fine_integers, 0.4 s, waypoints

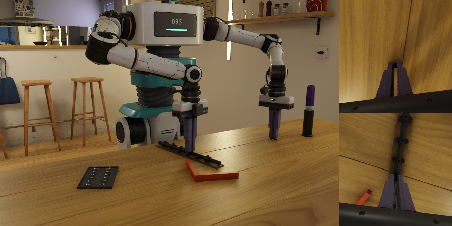R 392 -98 35, 0 0 -100, -17 99 0, 7. L 401 322 21, 0 1 -100, -96 -27 0, 7. Base. Camera 1261 -707 379, -84 51 -20, 52 86 0
39166,-9794,3480,-2700,31288,2,711,40142,32170,2063,-24959,18992,40,704,0,0,0

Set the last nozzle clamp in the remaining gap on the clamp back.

39167,-9803,3336,-2698,31288,18,1884,40168,32176,2060,-24968,18985,38,0,-2,-3,-1
